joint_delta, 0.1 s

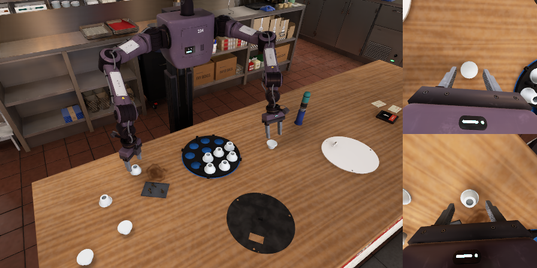R joints 90 64 -118 65 -65 12 55, 482 -533 60, 0 0 -100, -62 79 0, 74. L joints 87 23 -108 60 -55 -4 -57, 682 159 90, 34 -4 -94, -10 -99 0, 63. Torso joints 729. Base. Camera 1357 -681 928, -66 39 -64, 51 86 0

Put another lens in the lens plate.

R493497500495506502500500
